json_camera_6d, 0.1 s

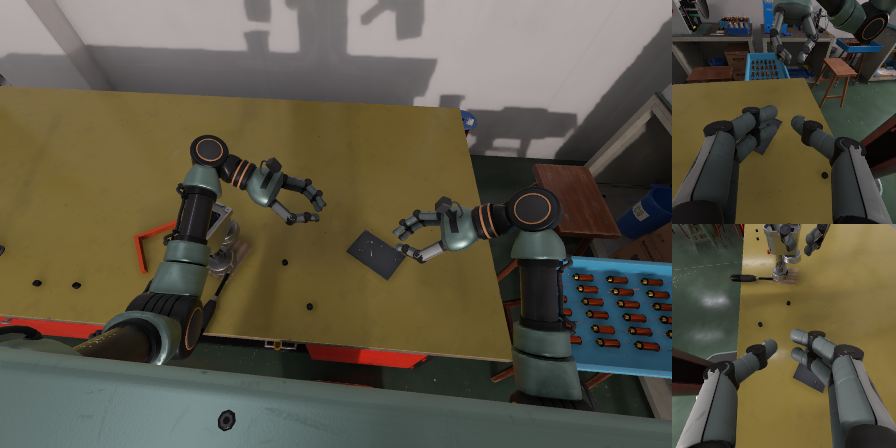R 138 34 617, -75 23 62, 18 -83 53, 14, tips 0 -16 146, 12 15 146, -12 15 146. L -45 -30 647, 88 43 22, -27 81 -52, 15, tips 0 17 145, 12 -15 146, -12 -15 146. Base. Camera 799, 0 -54 -84
{"right": {"position": [0.138, 0.034, 0.617], "rotation": [-0.632, -0.510, -0.583, 0.179, -0.828, 0.531], "gripper": 0.014, "thumb": [0.000, -0.016, 0.146], "index": [0.012, 0.015, 0.146], "middle": [-0.012, 0.015, 0.146]}, "left": {"position": [-0.045, -0.030, 0.647], "rotation": [0.403, -0.394, -0.826, -0.267, 0.813, -0.518], "gripper": 0.015, "thumb": [0.000, 0.017, 0.145], "index": [0.012, -0.015, 0.146], "middle": [-0.012, -0.015, 0.146]}, "base": [0.000, 0.000, 0.000]}

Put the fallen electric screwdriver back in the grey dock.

{"right": {"position": [0.134, 0.032, 0.617], "rotation": [-0.632, -0.511, -0.583, 0.179, -0.828, 0.531], "gripper": 0.014, "thumb": [0.000, -0.016, 0.145], "index": [0.012, 0.015, 0.147], "middle": [-0.012, 0.015, 0.147]}, "left": {"position": [-0.049, -0.030, 0.647], "rotation": [0.400, -0.395, -0.827, -0.267, 0.813, -0.518], "gripper": 0.015, "thumb": [0.000, 0.016, 0.145], "index": [0.012, -0.015, 0.146], "middle": [-0.012, -0.015, 0.146]}, "base": [0.000, 0.001, 0.000]}
